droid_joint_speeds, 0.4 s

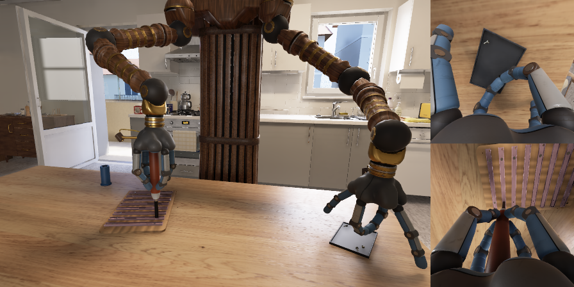R joints 29 78 -115 87 74 -64 -81, 696 -101 131, 6 -1 -100, -83 55 -5, 22, tips 0 -20 179, 21 -1 178, 1 21 177, -21 1 177. L joints 62 56 -95 63 65 -74 -43, 666 520 29, -6 -6 -100, -65 76 -1, 0, tips 0 8 162, 126 0 172, 0 -8 162, -131 0 169. Torso joints 496. Base. Camera 1362 241 408, -96 -21 -20, -22 98 1

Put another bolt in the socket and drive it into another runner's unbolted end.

[-0.01, -0.02, 0.00, -0.03, 0.00, 0.01, -0.01, 0.97, 0.000, 0.000, 0.000, 0.000, 0.000, 0.000, -0.002, 0.000, 0.002, 0.000, 0.000, 0.000, 0.07, -0.09, 0.12, 0.33, 0.17, -0.18, 0.49, 1.00, 0.000, 0.000, 0.000, 0.000, 0.000, 0.000, 0.000, 0.000, 0.000, 0.003, 0.000, 0.002, -0.004, 0.000, 0.000, 0.000]
